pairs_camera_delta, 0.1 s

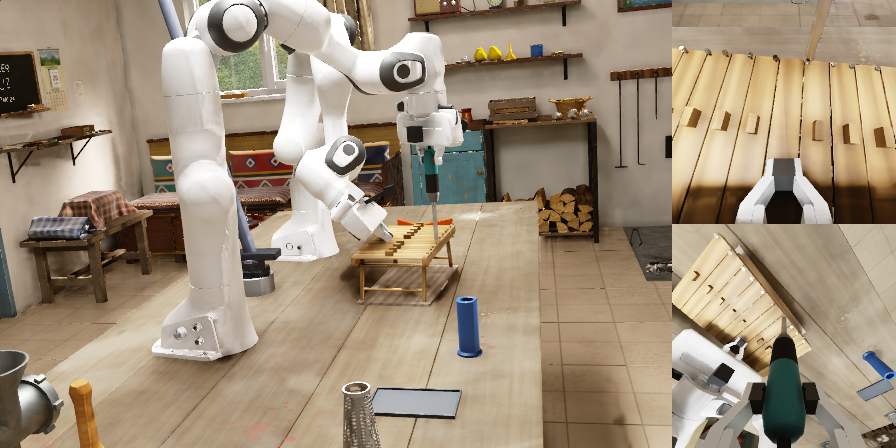R 221 -151 1787, 9 97 21, 51 14 -85, 31. L 127 30 1888, 76 64 -5, -25 23 -94, 0. Camera 579, -9 -97 -22

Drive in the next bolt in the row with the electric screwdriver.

R: position x=+0 y=+4 z=+1 grip=-31 | L: position x=+0 y=+4 z=+2 rotation rx=+0.2 ry=-0.1 rz=+0.3 grip=+1
